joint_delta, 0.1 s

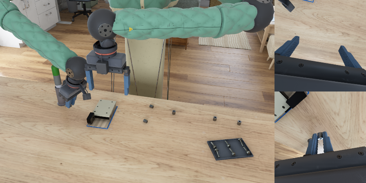R joints 75 33 -108 101 -109 90 1, 670 -151 102, -12 -36 -93, 96 -30 -1, 15. L joints 71 33 -78 98 74 -93 63, 793 82 293, 0 0 -100, 0 100 0, 110. Torso joints 851. Base. Camera 1413 335 721, -81 -21 -55, -25 97 0

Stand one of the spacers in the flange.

R489438484486519570563494 L500500500501500500500500 B500500500
